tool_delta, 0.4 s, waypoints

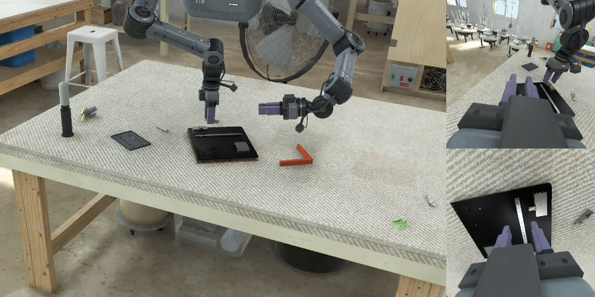R -9 798 1845, -1 100 0, -20 0 98, 44. L 174 670 1652, -99 13 9, 9 0 100, 20. Base. Camera 1663, 3 45 89, 100 -6 0

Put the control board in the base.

R500500500500500500500 L500500500500500500500 B513498498
